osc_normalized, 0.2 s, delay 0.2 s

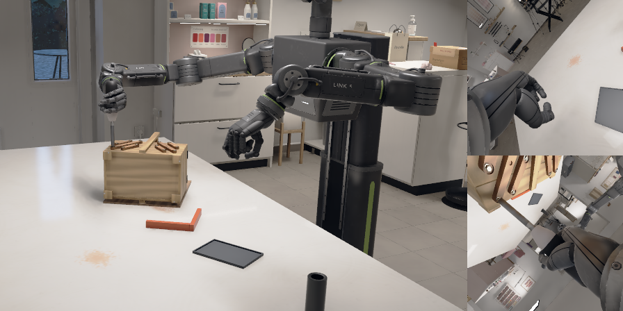R 659 -186 290, 78 59 -21, -62 76 -18, 0, tips 14 39 102, 16 48 104, 5 28 97, -11 39 103, -23 39 91. L 520 383 272, 0 0 -100, -98 17 0, 4, tips 14 -28 90, 15 -51 92, 5 -37 62, -8 -34 56, -18 -33 50. Base. Camera 1152 1484 622, -47 -84 -26, -88 48 4

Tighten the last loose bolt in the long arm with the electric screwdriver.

[0.002, 0.006, 0.017, 0.000, 0.000, 0.000, 1.00, 0.000, 0.000, 0.000, 0.000, 0.000, 0.000, 0.000, 0.000, 0.000, 0.000, 0.000, 0.000, 0.000, 0.000, 0.000, 0.000, 0.000, 0.000, 0.000, 0.000, 0.000, 0.91, 0.000, 0.000, 0.000, 0.000, 0.000, 0.000, 0.000, 0.000, 0.000, 0.000, 0.000, 0.000, 0.000, 0.000, 0.000, 0.000, 0.000, 0.000]
